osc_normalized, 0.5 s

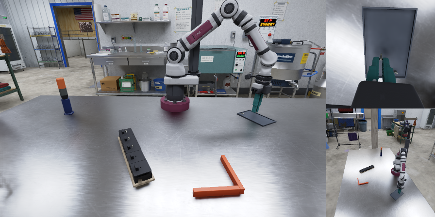R 112 405 796, 0 -3 -100, 43 -90 2, 6. Camera 896 -5 1137, -91 -7 -40, -7 100 -1

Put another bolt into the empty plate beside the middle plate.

[0.418, -0.502, 0.159, -0.367, 0.129, 0.339, 1.00]
